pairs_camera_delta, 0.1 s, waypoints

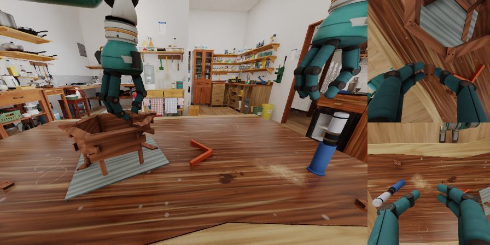R 304 -69 272, 0 94 34, -100 3 -8, 34, tips 0 -26 146, 12 25 147, -12 25 147. L -139 -28 306, -10 92 38, 45 -30 84, 18, tips 0 19 145, 12 -16 146, -12 -16 147. Base. Head -5 20. Camera 322, 0 -94 -34

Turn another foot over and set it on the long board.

R: position x=+0 y=+1 z=+0 rotation rx=-0.3 ry=+0.2 rz=+0.0 grip=-1 thumb thumb_x=+0 thumb_y=+0 thumb_z=+0 index index_x=+0 index_y=+0 index_z=+0 middle middle_x=+0 middle_y=+0 middle_z=+0 | L: position x=-25 y=-3 z=+9 rotation rx=-1.0 ry=-17.3 rz=-9.8 grip=-15 thumb thumb_x=+0 thumb_y=-5 thumb_z=-1 index index_x=+0 index_y=+3 index_z=-1 middle middle_x=+0 middle_y=+4 middle_z=-2 | base forward=+0 left=+0 turn_left=+0.0
